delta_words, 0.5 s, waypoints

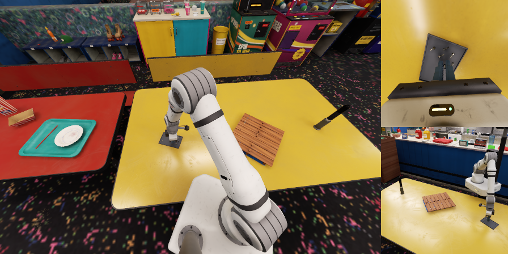R -120 760 423, -9 100 -1, 16 1 -99, 6. Base. Head 22 55. Camera 785, 0 82 57, 100 0 0

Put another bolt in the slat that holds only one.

R right 135 up 54 away 30 tipaway 2 cw 1 tipright 22 close 6 B500500500 E500500
